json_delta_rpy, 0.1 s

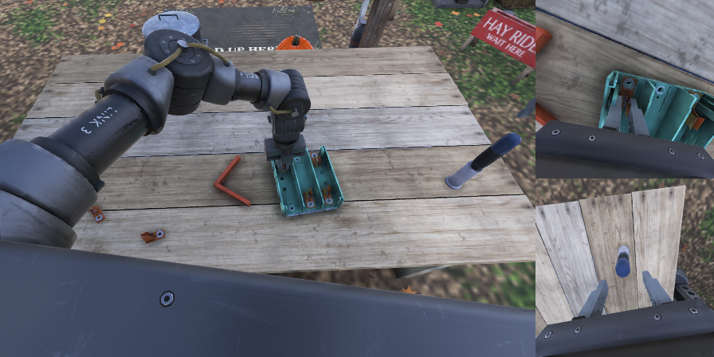R 561 -540 279, 0 0 -100, -96 -29 0, 60. L 538 11 37, 0 -1 -100, 29 -96 1, 13. Base. Head 7 60. Camera 115 8 686, 50 6 -87, 12 -99 0

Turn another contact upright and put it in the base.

{"left": {"grip": 0.25}}
